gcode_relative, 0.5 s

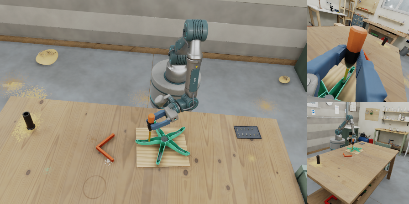R 532 -151 181, 48 -84 -25, -87 -50 0, 31. Base. Camera 1503 -129 1283, -71 -1 -70, -6 100 6

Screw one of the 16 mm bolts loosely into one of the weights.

G91 G1 X-2.0 Y0.0 Z-2.0 A0.0 B0.0 C0.0 S21.8
